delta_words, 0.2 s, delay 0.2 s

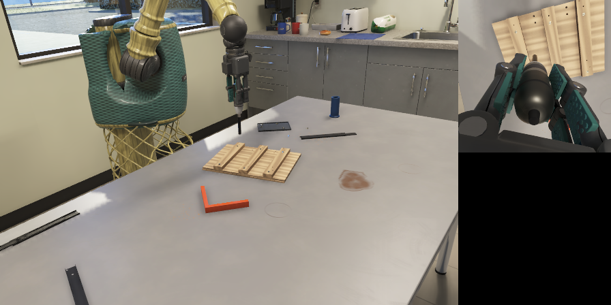R 10 367 1253, 1 100 4, 58 2 -82, 33. Base. Camera 1374, -3 42 91, 100 6 0

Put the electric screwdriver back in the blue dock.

R right 71 up 17 away 65 ccw 29 close 10 B500500500
